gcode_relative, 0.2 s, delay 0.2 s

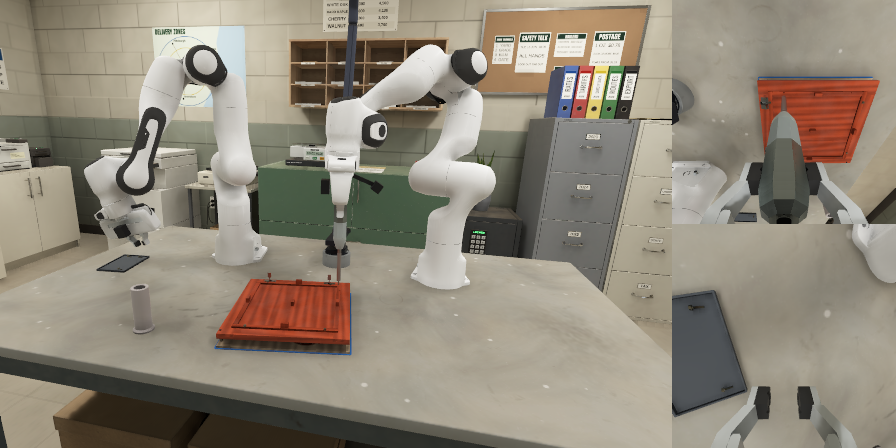R 236 -607 95, -23 28 -93, 9 96 27, 23. L 310 70 268, 0 0 -100, 98 18 0, 34. Camera 1290 262 494, -95 -20 -25, -21 98 3

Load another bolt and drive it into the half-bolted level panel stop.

T1 G91 G1 X-23.0 Y-36.7 Z-16.0 A-4.8 B-4.5 C4.3 S23.2
T2 G91 G1 X0.0 Y0.0 Z0.0 A0.0 B0.0 C0.0 S0.0
